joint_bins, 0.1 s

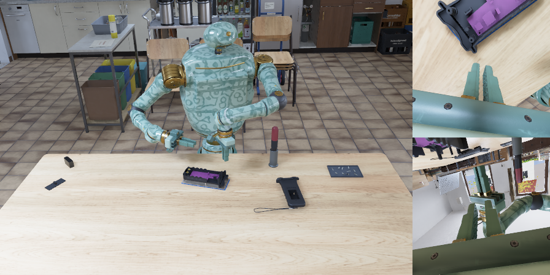R joints -25 39 11 129 -75 45 -91, 374 -209 152, 58 81 -9, -82 58 0, 13. L joints 87 -2 -88 79 -139 109 -35, 466 -74 105, 1 0 -100, -98 -18 -1, 8. Torso joints 274. Base. Camera 1970 -480 1078, -86 18 -48, 23 97 -4

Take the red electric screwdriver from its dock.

128 128 128 128 128 128 128 31 128 128 128 128 128 128 128 21 128 124 133 137
